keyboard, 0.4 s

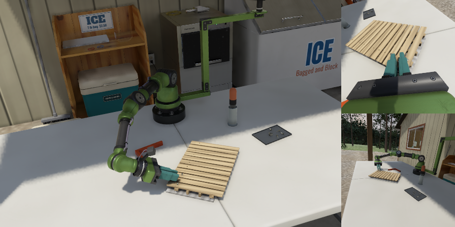R -50 806 973, 85 49 19, 21 0 -98, 11. Camera 1622, -4 49 87, 100 8 0

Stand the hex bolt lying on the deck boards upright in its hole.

> d1 f8 s1
